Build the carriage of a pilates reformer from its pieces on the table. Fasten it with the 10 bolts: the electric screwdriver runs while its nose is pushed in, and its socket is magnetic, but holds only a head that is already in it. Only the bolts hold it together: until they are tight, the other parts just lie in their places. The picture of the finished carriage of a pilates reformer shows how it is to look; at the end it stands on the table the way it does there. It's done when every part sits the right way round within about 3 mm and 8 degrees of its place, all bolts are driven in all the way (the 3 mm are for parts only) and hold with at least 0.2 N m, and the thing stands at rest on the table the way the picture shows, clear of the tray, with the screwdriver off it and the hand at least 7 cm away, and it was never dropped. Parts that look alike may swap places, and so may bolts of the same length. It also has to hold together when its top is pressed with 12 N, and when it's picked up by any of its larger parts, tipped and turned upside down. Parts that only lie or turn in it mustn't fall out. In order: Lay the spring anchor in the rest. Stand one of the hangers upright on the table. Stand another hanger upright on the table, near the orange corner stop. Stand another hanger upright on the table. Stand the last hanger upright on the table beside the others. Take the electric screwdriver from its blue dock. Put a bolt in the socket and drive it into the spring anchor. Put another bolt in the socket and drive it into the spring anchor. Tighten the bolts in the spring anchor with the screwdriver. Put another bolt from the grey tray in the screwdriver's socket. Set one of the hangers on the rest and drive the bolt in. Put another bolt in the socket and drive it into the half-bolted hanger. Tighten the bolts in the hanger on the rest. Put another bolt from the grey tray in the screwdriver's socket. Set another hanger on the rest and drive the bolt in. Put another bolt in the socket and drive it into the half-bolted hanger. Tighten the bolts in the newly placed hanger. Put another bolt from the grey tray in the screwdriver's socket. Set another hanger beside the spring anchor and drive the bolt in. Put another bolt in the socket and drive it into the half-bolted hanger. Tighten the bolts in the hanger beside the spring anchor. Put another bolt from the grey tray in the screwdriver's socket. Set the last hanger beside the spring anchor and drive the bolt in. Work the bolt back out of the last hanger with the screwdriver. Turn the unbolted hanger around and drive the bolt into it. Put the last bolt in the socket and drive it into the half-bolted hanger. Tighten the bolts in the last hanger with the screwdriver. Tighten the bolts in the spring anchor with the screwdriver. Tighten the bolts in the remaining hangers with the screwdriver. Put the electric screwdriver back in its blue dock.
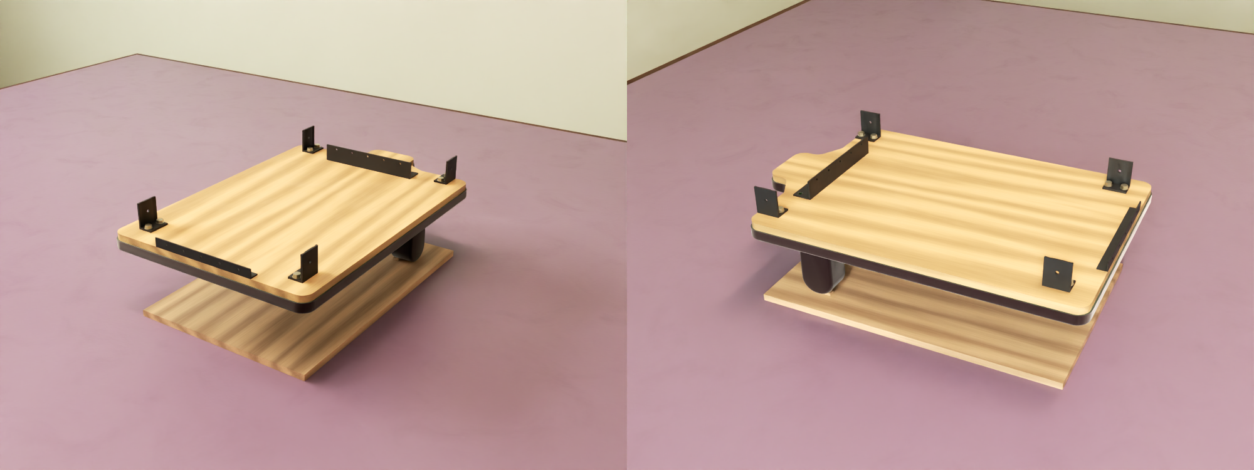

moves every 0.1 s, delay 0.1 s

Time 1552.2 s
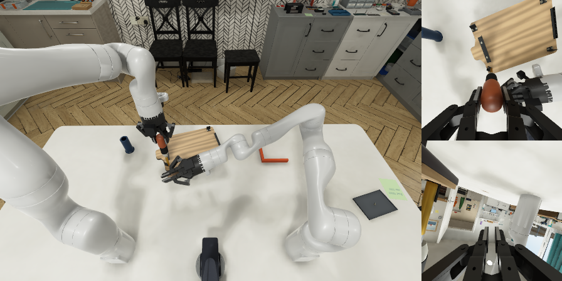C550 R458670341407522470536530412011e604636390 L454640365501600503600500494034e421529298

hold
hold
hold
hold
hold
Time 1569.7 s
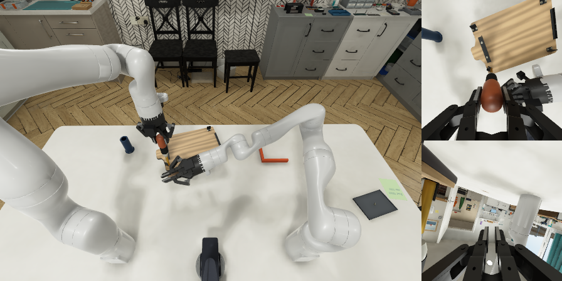C550 R458670341407522470536530412011e604636390 L454640365501600504600499494034e421529297

hold
hold
hold
hold
hold
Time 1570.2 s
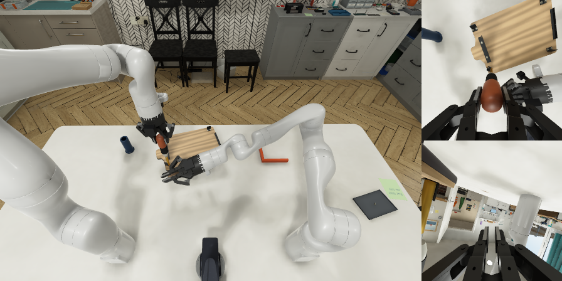C550 R458670341407522470536530412011e604636390 L454640365501600504600499494034e421529297

hold
hold
hold
hold
hold
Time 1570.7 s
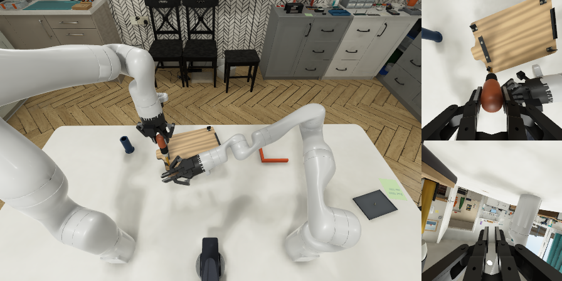C550 R458670341407522470536530412011e604636390 L454640365501600504600499494034e421529297

hold
hold
hold
hold
hold
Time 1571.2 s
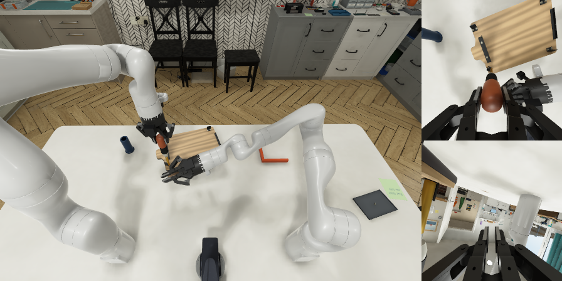C550 R458670341407522470536530412011e604636390 L454640365501600504600499494034e421529297

hold
hold
hold
hold
hold
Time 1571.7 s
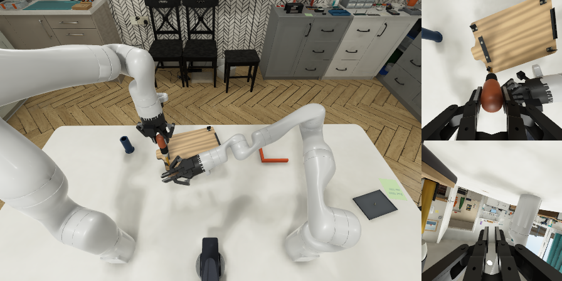C550 R458670341407522470536530412011e604636390 L454640365501600504600499494034e421529297

hold
hold
hold
hold
hold
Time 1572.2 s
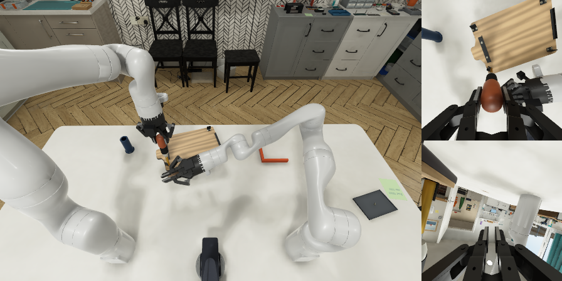C550 R458670341407522470536530412011e604636390 L454640365501600504600499494034e421529297

hold
hold
hold
hold
hold
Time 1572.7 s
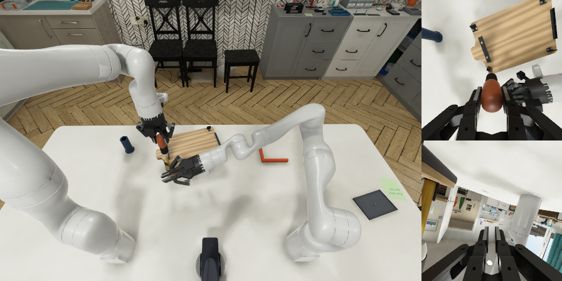C550 R458670341407522470536530412011e604636390 L454640365501600504600499494034e421529297

hold
hold
hold
hold
hold
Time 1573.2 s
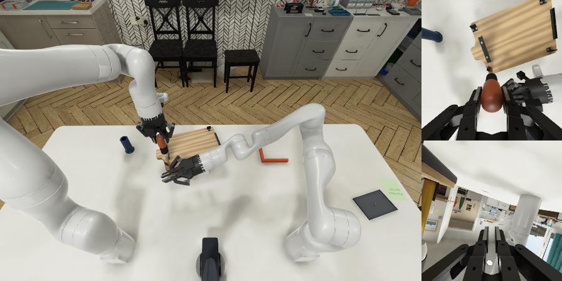C550 R458670341407522470536530412011e604636390 L454640365501600504600499494034e421529297

hold
hold
hold
hold
hold
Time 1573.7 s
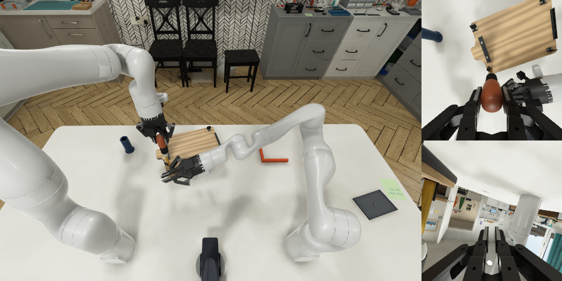C550 R458670341407522470536530412011e604636390 L454640365501600504600499494034e421529297

hold
hold
hold
hold
hold
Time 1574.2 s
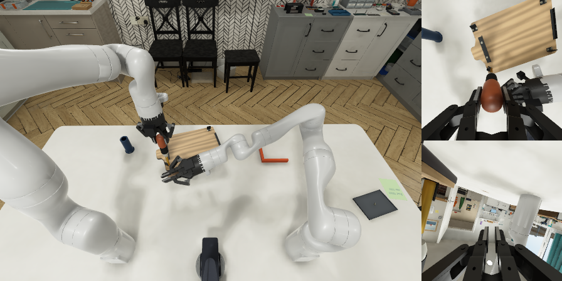C550 R458670341407522470536530412011e604636390 L454640365501600504600499494034e421529297

hold
hold
hold
hold
hold
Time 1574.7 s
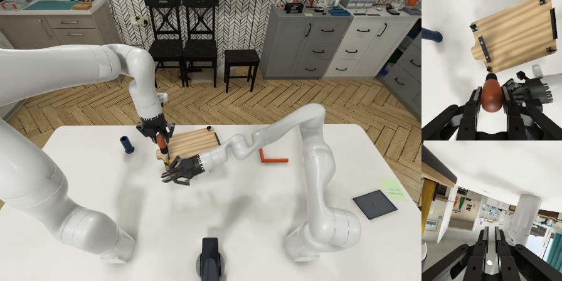C550 R458670341407522470536530412011e604636390 L454640365501600504600499494034e421529297

hold
hold
hold
L500501501
L501506501
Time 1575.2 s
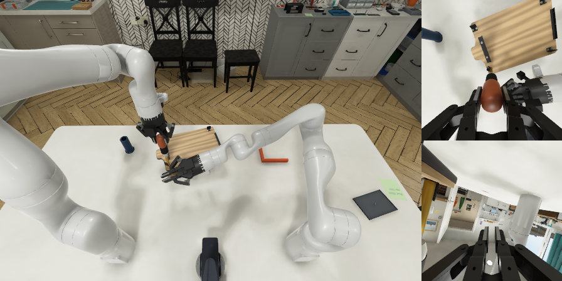C550 R458670341407522470536530412011e604636390 L454640365501600504600499494034e421529297

L501508502
L500506502
hold
hold
L500502500
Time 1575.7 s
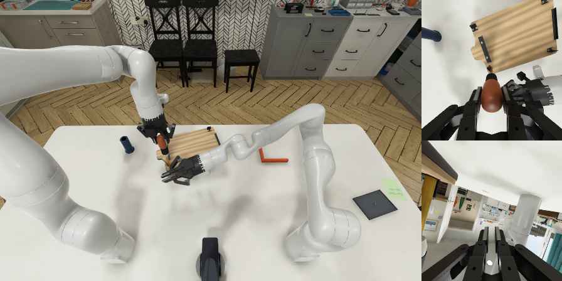C550 R458670341407522470536530412011e604636390 L454642366501600503600499495034e421529299

L500497500
L500495500
L500494500
L500495501
hold
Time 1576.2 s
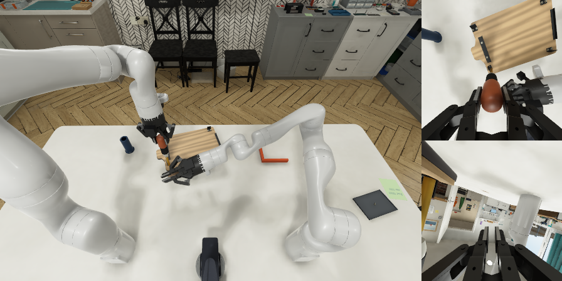C550 R458670341407522470536530412011e604636390 L454641366501600504600499494034e421529298

hold
hold
hold
hold
hold
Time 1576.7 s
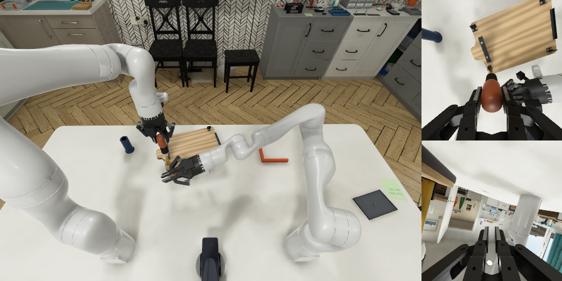C550 R458670341407522470536530412011e604636390 L454640366501600504600499494034e421529298

hold
hold
hold
hold
hold
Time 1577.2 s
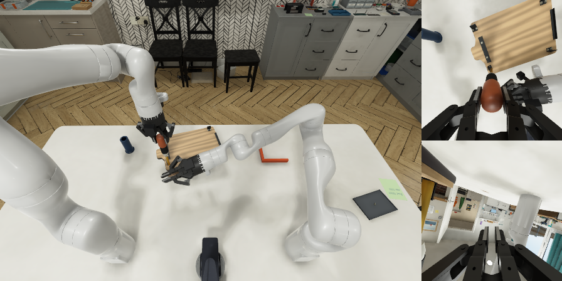C550 R458670341407522470536530412011e604636390 L454640366501600504600499494034e421529298

hold
hold
hold
hold
hold
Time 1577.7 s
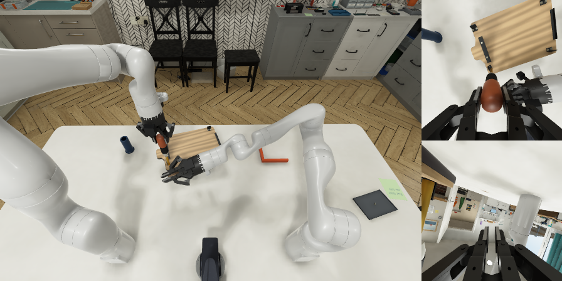C550 R458670341407522470536530412011e604636390 L454640366501600504600499494034e421529298

hold
hold
hold
hold
hold
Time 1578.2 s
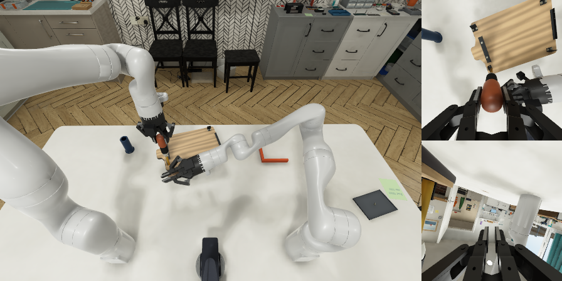C550 R458670341407522470536530412011e604636390 L454640366501600504600499494034e421529298

hold
hold
hold
hold
hold
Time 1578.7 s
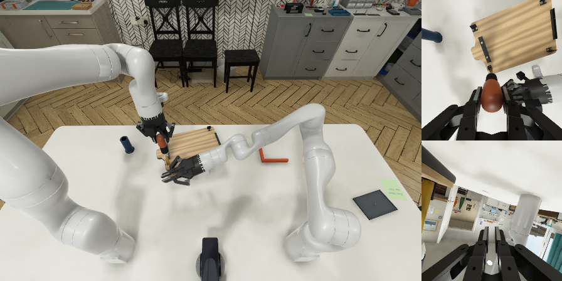C550 R458670341407522470536530412011e604636390 L454640366501600504600499494034e421529298

hold
hold
hold
hold
hold
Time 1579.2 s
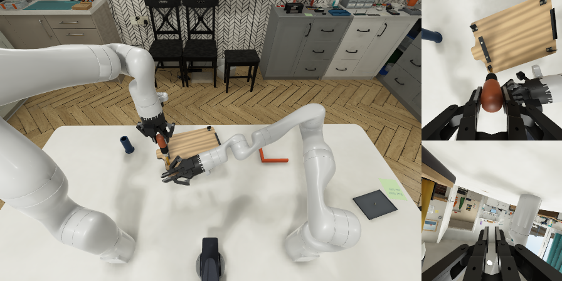C550 R458670341407522470536530412011e604636390 L454640366501600504600499494034e421529298

hold
hold
hold
hold
hold
